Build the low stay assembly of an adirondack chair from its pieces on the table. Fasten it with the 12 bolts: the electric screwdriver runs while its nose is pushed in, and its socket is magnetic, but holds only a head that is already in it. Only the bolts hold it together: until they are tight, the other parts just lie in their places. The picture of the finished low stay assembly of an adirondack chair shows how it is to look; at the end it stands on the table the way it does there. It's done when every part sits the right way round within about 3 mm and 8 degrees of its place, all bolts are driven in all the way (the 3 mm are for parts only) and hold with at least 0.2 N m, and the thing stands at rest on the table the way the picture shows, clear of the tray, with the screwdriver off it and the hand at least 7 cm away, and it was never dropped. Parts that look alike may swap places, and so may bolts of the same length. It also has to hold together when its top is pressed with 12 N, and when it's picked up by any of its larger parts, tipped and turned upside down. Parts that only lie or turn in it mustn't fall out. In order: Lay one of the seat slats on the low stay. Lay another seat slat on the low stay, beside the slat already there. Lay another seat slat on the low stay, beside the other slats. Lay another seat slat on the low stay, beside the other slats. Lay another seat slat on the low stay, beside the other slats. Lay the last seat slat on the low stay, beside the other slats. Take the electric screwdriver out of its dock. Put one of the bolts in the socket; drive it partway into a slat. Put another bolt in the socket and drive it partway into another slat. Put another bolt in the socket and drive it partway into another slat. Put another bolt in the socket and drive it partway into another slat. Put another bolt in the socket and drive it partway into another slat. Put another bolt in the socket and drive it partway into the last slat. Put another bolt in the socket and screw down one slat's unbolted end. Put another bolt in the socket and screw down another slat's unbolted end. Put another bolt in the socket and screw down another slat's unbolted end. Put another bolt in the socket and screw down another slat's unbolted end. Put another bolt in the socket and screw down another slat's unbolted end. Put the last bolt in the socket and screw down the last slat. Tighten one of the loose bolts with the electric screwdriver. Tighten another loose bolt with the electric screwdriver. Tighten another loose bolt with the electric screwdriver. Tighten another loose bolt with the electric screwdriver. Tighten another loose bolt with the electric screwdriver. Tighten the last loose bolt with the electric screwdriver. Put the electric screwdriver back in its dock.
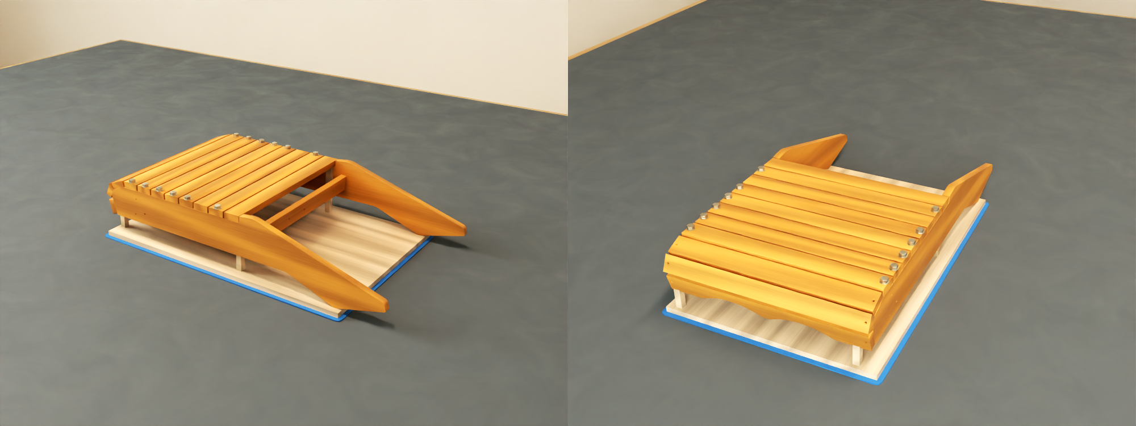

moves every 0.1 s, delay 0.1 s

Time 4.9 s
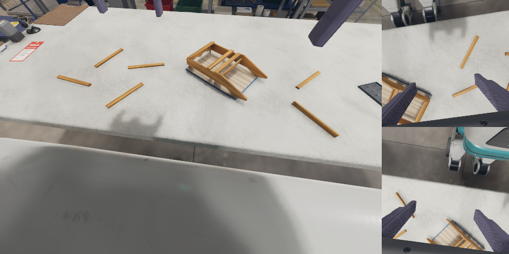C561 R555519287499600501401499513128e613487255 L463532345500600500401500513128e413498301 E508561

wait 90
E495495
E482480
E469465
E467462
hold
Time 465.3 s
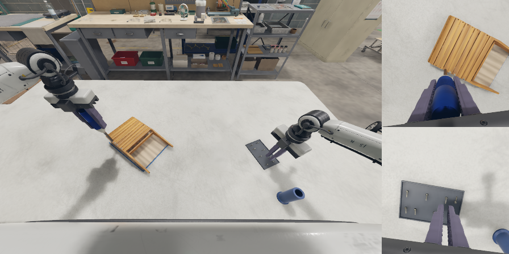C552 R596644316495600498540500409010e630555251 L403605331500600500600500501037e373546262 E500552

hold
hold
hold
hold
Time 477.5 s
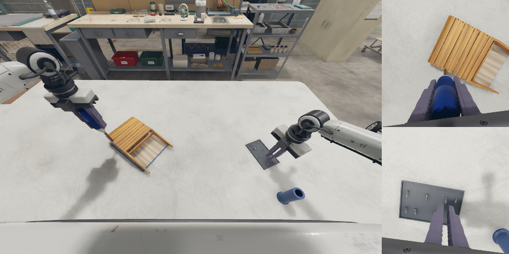C552 R596644316495600498540500409010e630555251 L403605331500600500600500500037e373546262 E500552

hold
L500497500
hold
L500496500
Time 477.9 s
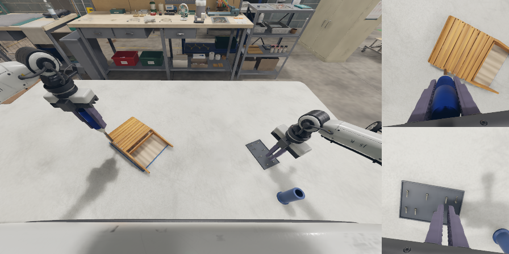C552 R596644316495600498540500409010e630555251 L403605331501600500600499500037e373545262 E500552

hold
hold
hold
hold
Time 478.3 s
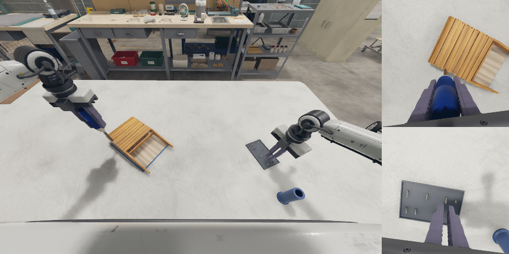C552 R596644316495600498540500409010e630555251 L403604331501600501600499500037e373545262 E500552

hold
hold
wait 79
R501501500
R502503501
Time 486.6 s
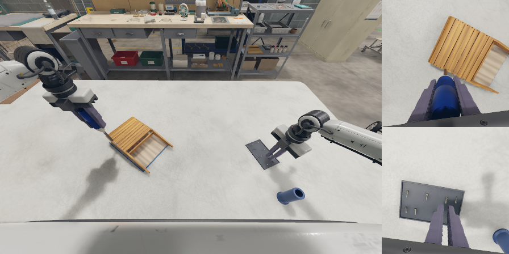C552 R596644316495600498540500409010e630555251 L403604331501600501600499500037e373545262 E500552

R503506501
R503507501
R502507501500501500500
R501507501
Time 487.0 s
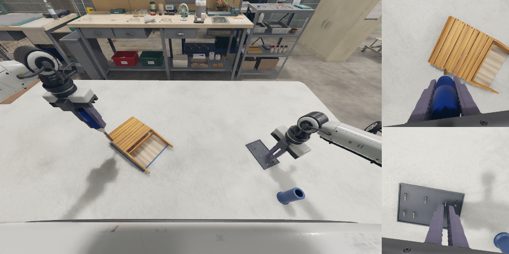C552 R597646316495600497540500408010e629556251 L403604331501600501600499500037e373545262 E500552

R500506501
R500505500
R501505500
R501504500
